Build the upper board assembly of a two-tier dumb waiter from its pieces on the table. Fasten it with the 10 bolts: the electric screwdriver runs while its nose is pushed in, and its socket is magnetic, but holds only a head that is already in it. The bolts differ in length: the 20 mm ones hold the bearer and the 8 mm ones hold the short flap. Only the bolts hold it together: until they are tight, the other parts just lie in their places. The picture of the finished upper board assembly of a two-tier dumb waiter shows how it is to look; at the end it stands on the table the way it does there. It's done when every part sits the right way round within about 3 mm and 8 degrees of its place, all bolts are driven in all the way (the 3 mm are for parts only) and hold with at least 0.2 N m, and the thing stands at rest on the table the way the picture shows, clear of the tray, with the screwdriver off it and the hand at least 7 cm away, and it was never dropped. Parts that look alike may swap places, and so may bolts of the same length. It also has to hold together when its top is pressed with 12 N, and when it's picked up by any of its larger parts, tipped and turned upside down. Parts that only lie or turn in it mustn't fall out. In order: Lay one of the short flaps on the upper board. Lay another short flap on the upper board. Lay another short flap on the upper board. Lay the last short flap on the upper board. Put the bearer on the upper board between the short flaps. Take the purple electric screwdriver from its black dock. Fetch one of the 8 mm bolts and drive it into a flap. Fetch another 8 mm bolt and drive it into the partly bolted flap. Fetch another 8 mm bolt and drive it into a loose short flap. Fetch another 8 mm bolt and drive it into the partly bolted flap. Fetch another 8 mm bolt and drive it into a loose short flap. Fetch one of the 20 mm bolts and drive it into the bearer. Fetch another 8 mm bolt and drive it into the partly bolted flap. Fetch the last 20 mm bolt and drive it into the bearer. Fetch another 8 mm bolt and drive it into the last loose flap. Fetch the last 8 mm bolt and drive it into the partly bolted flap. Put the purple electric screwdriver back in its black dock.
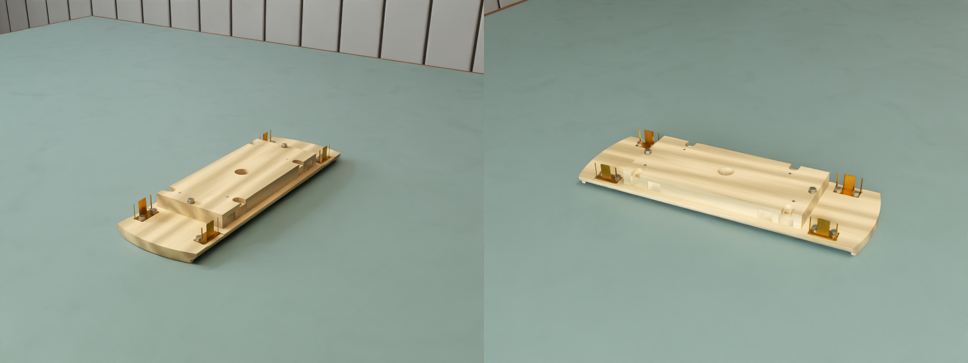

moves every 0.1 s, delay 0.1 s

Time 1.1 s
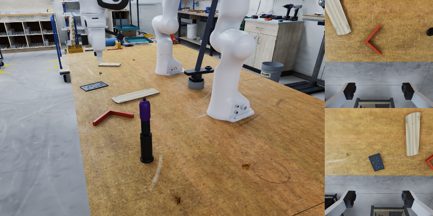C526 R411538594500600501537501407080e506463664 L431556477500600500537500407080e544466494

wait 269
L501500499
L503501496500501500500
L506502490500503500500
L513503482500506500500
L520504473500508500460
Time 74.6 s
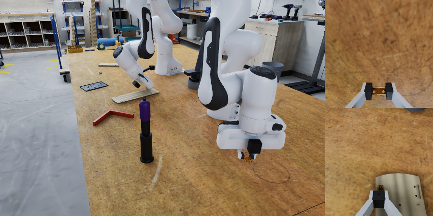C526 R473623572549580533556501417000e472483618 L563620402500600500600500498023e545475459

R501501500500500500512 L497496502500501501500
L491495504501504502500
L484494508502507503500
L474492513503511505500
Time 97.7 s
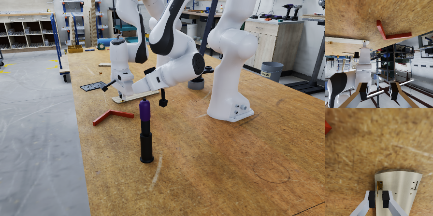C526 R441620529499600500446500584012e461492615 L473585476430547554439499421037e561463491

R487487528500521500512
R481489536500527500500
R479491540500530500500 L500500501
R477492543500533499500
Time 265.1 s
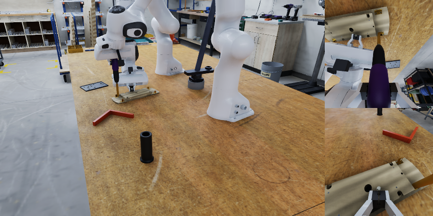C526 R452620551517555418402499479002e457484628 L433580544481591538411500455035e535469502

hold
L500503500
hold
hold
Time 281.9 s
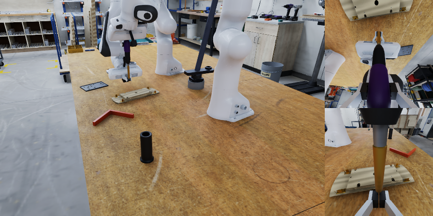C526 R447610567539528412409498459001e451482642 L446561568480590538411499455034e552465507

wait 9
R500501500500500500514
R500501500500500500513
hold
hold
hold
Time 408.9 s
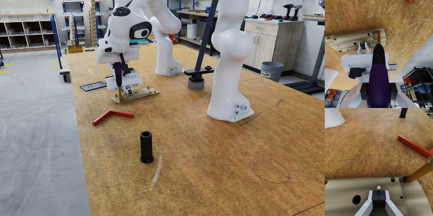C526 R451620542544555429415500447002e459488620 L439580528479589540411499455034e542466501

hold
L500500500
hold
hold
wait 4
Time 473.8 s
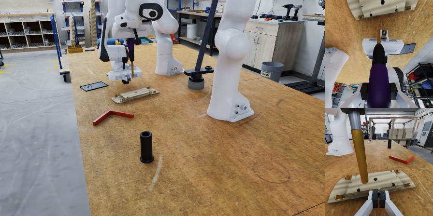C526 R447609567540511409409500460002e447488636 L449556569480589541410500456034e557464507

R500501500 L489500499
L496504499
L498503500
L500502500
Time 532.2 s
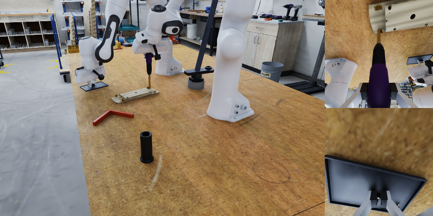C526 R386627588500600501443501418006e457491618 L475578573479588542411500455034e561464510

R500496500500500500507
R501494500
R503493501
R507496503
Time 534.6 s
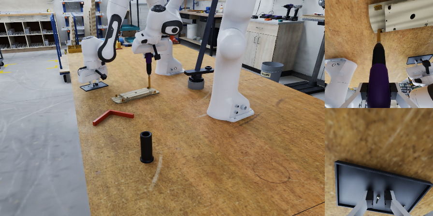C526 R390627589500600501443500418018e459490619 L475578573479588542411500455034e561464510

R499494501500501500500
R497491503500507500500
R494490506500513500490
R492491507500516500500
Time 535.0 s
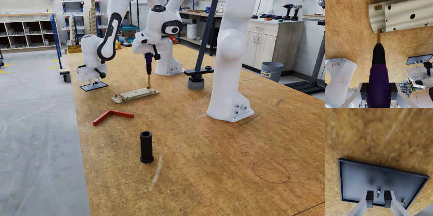C526 R388623590500600501435500424018e460488620 L475578573479588542411500455034e561464510

R492493507500517500500
R495497504500511500500
hold
R500500500
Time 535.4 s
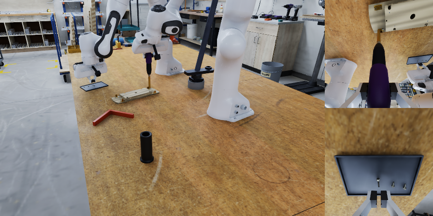C526 R386621592500600501423500436007e460487620 L475578573479588542411500455034e561464510

hold
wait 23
R500503500500498500500 L500500500
R499506500500496500500 L500501500
R499508501500495500500
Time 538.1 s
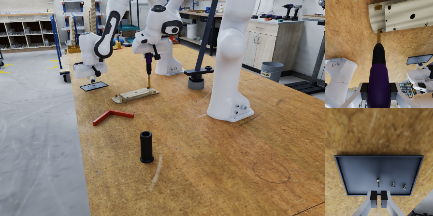C526 R386622592500600501425500434007e460488620 L475578573479588542411500455034e560464510

R500508501500496500500 L501500499
R500508501
R500506501500499500500 L501499500
R500503500
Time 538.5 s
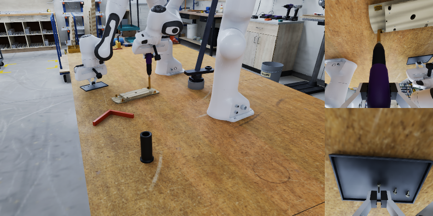C526 R386626593500600501428501431007e458490619 L475579573479588542411500455034e560464510

R501502499
R500502499 L499500500
R500502500
L499500499
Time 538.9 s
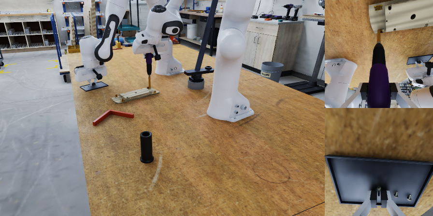C526 R386627592500600501428500430007e458491619 L475579573479588542411500455034e560464510

L499499498
hold
L500499499
L501500500
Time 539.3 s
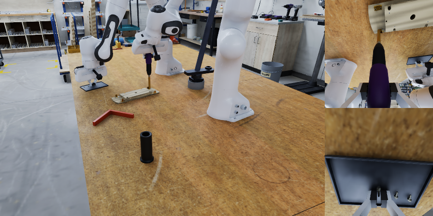C526 R386627593500600501428500430007e458491619 L475579573479588542411500455034e560464510

R500500500500500500494
L501500501
L500500501
hold
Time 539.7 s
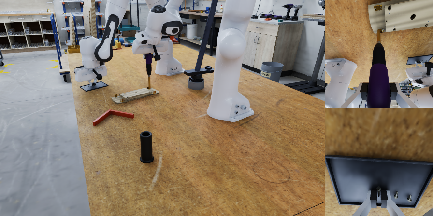C526 R386627593500600501428500430007e458491619 L475579573479588542411499455034e560464510

hold
hold
hold
hold
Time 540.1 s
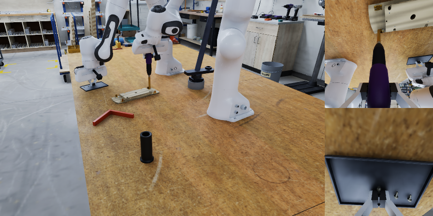C526 R386627593500600501428500430002e458491619 L475579573479588542411500455034e560464510

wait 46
R501499500
R501498500
R500494500
R499491500
R500486499499500500500
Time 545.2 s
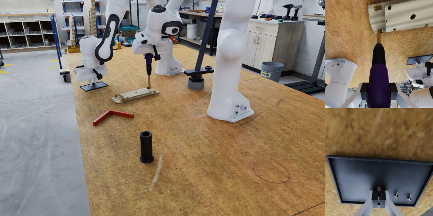C526 R386625593500600501428500430002e459489620 L475579573479588542411500455034e560464510

R504484498499500499500
R510483493496501498500 L500501500
R518486487494502495500 L500503500
R528488480490503492500
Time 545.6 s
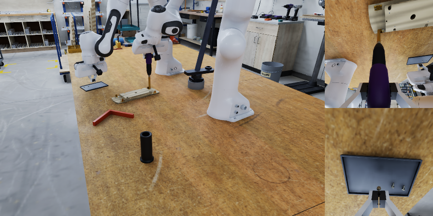C526 R389619591502600496427499431002e462484624 L475579573479588542411500455034e560464510

R536488475487503490500 L500503500
R538490473485503490500 L500504500
R538492472485503489500
R540493470484504488500 L500504501
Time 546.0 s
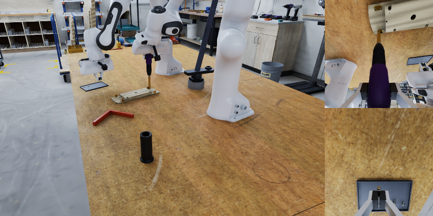C526 R404614580514596477424496435002e464479630 L475579573479588542411500455034e559464510

R541493469484504487500
R539496469484503487500
R538500470485503487500
R540503470485503487500 L500504500
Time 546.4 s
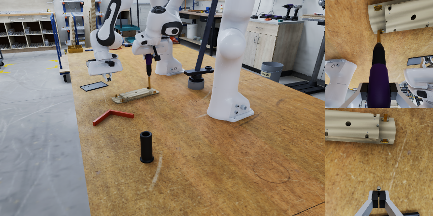C526 R421612566528585455420495441002e464478631 L475580573479589541411500455034e559464510

R542504470484503486500
R541505471485503487500e494509490
R539507473487502488500
R533509478489502490500 L501503500
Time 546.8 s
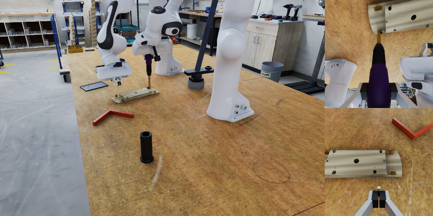C526 R438614554539567437416497445002e462481627 L475580573479588542411500455034e559464510

R524511484491502492500
R513510490494501495500
R505509495
R501507499499500499500
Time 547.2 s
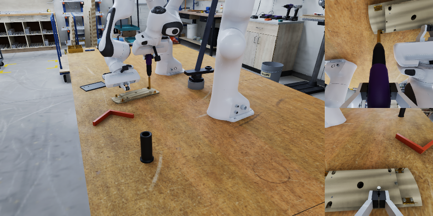C526 R447618547544555429415499447002e458486624 L475580573479588542411500455034e559464510

R500506500
R499505500
hold
R500503500 L500504500
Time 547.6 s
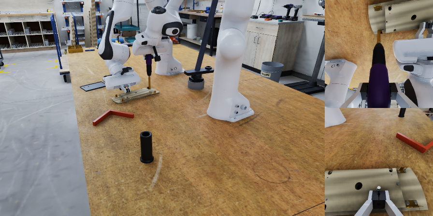C526 R447620547545554429415500447002e457487623 L475580573479588542411500455034e559464510

hold
L500503501
hold
hold
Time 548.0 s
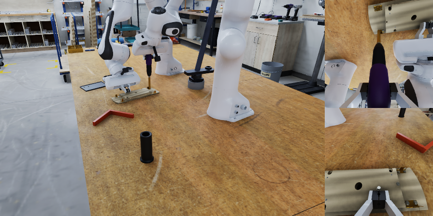C526 R447620547544554429415500447002e457487623 L475580573479589541411500455034e558464510

hold
L500503500
L500503500
hold
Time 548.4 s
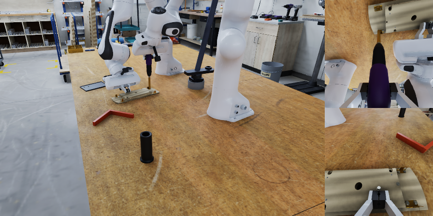C526 R447620547544554429415500447002e457487623 L475580573479589541411500455034e558464510

L500504500
hold
L500503500
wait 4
L500501500
L500499500
L500499500
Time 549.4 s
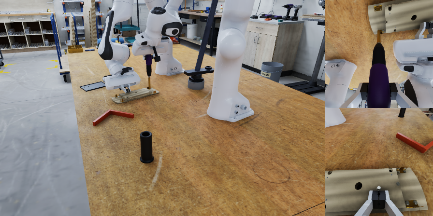C526 R447620547544554429415500447002e457487623 L475580573479588542411500455034e559464510

L500499500
hold
hold
hold
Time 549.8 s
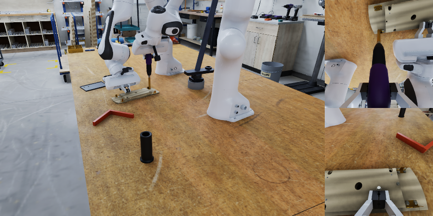C526 R447620547544554429415500447002e457487623 L475580573479588542411500455034e559464510

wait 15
L500499500
L500498500
L499495500
L499492500
L500487500
R500501501 L500484500
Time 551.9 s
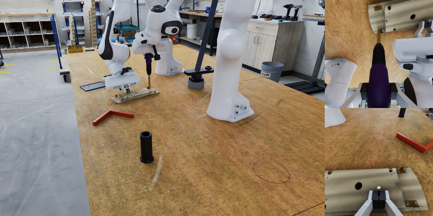C526 R447620547545554429415500447002e457487623 L475578573479588542411500455034e562464509

R500498501 L500484501
R500495501 L500488500
R500490503498501499500 L500493500
R500487509495502497500
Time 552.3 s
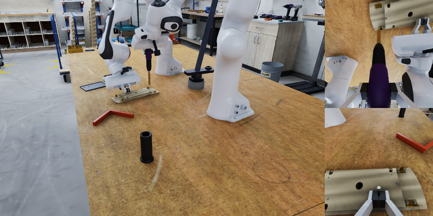C526 R447618547544554429415500447002e458486625 L475572573479588542411500455034e567464508

R499485519489504494500
R500483528483505491500 L499499500
R498485533480506489500 L497497499
R497488532479506489500 L493495497
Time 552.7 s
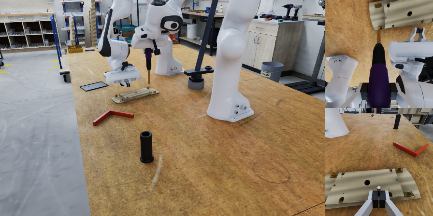C526 R447612556543536417412498453002e455483633 L475572573479588542411500455034e567464508

R497493526483504490500 L485491496
R499497519488503493500 L476488495
R499500510493501496500 L468483494501500500500
R499502505497500498500 L463478493
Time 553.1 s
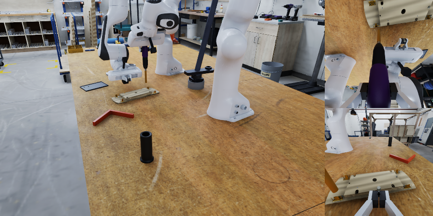C526 R447609566540513409409499459002e447487637 L467568572479589542410500455034e563464508

L462475492
R500501500 L463477493
L470482495
L478489495
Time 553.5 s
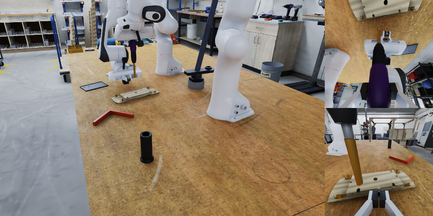C526 R447610567541511409409499459002e446488637 L449558569479588542410500455034e557464507

L488496497
L494502499
L498503501
L500502501
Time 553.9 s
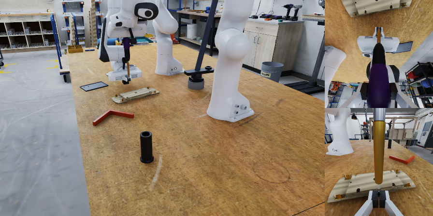C526 R447610567541511409409499459002e446488637 L446557568479588542410500455034e554464507

L500501500
hold
hold
hold
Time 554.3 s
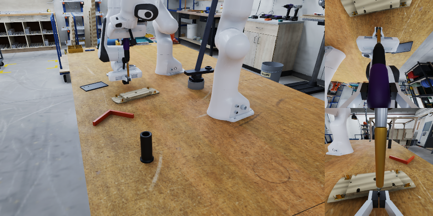C526 R447610567541511409409499459002e446488637 L446558568479588542411500455034e553464507

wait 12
L501501500
L501502500
L501503501
L501503500
L501502500
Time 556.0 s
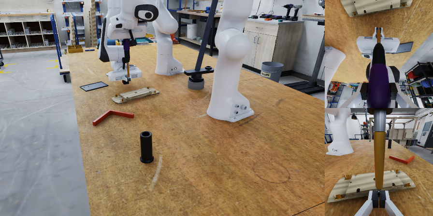C526 R447610567541511409409499459002e446488637 L446559568479588542410500455034e553464507

L500501500
L500501500
L500501500
hold
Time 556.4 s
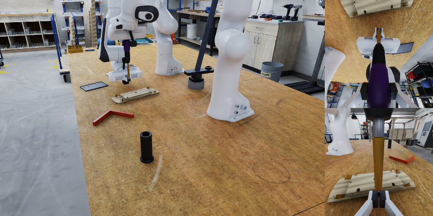C526 R447610567541511409409499459002e446488637 L446560568479588542411500455034e552464507

R500499500
R500499500499500500500
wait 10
L500501500
L500502500
L500504500
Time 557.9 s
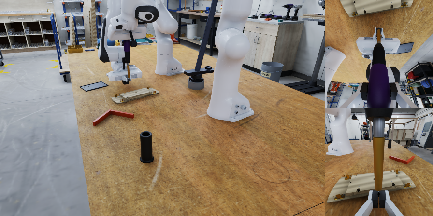C526 R447610567541511409409499459002e446488637 L446560568479588543411500455034e552464507

L499505500
L500506500
L500505500
hold
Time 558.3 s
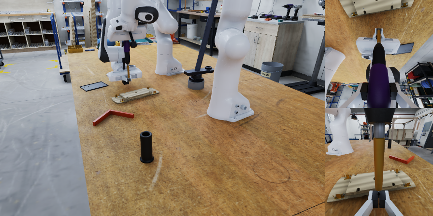C526 R447610567541511409409499459002e446488637 L446561568479588542411500455034e551465507

L500503501
hold
hold
R500499500 L500501501
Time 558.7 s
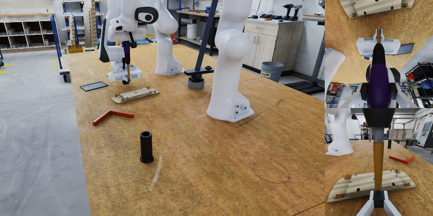C526 R446610567541511409409499459000e446488637 L446562568479588542411500455034e551465507

L500499501
R500500500 L500500500500500500500
hold
hold
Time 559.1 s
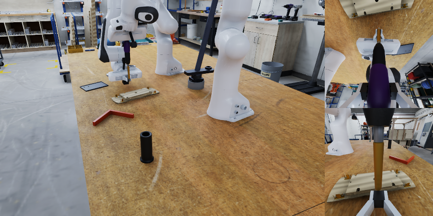C526 R446610567541511409409499459000e446489637 L446561568479588542411500455034e551465507

L500500500
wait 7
R500499500500500500514
hold
hold
L500500500
hold
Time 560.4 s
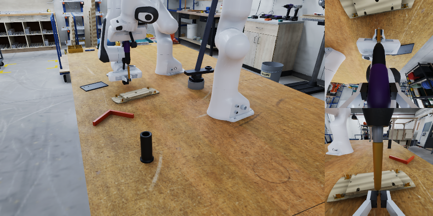C526 R446610567541511409409499459014e446488637 L446562568480589542411501455034e551465507

hold
hold
hold
hold
hold
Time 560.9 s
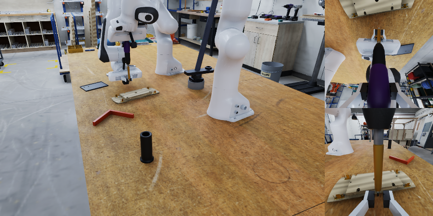C526 R446610567541511409409499459014e446488637 L446562568479588542411500455034e551465507

hold
R499501503
R497501506 L500498500
R495503511 L500497500
R493504514 L500496500
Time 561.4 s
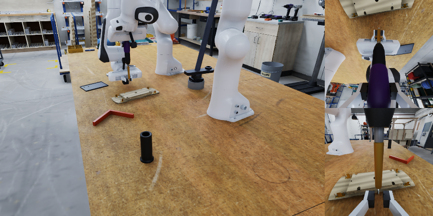C526 R446610569541511409409499459014e445489638 L446561568479588542411500455034e551465507

R492504517 L500496500
R492503517 L500496499
R494503514
R497502509
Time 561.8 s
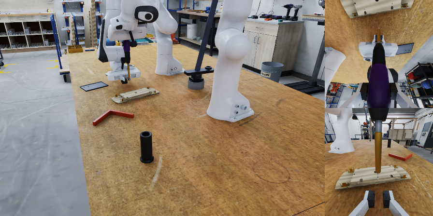C526 R442612576541511409409499459014e443490641 L446560568479588542411500455034e552464507

hold
hold
R500500500
hold
hold
